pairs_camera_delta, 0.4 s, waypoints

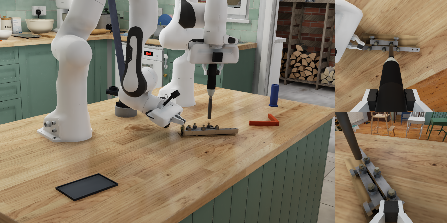R 55 41 1647, 86 44 -24, -37 24 -90, 0. L 173 -155 1618, -4 96 27, 96 -4 27, 33. Camera 1295, 3 -96 -27

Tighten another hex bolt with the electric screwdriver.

R: position x=-1 y=+3 z=+0 rotation rx=+0.1 ry=-0.1 rz=+0.4 | L: position x=+3 y=-3 z=-7 grip=-33
